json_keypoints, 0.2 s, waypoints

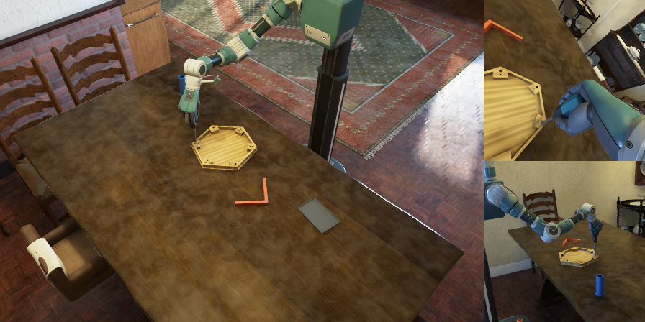R 669 -160 943, -5 -7 -100, 86 50 -8, 25, tips 15 26 124, 23 64 125, 5 68 125, -10 43 56, -22 42 51. Base. Camera 1360 918 2011, -46 -51 -72, -73 68 -2
{"arm": {"points": [674.9, -151.7, 1062.3, 649.7, -171.0, 944.4, 688.2, -148.8, 941.0], "thumb": [14.5, 26.2, 124.0], "index": [22.8, 63.9, 124.9], "middle": [5.3, 67.7, 124.8], "ring": [-9.9, 43.4, 55.7], "little": [-21.9, 42.0, 50.6]}, "base": [0.0, 0.0, 0.000]}

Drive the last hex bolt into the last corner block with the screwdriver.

{"arm": {"points": [649.8, -187.3, 1064.4, 641.5, -188.5, 943.7, 667.0, -173.4, 945.5], "thumb": [15.8, 55.1, 113.0], "index": [21.8, 52.7, 120.9], "middle": [5.7, 49.4, 116.8], "ring": [-9.9, 43.4, 55.6], "little": [-21.5, 42.0, 50.6]}, "base": [0.0, 0.0, -0.001]}
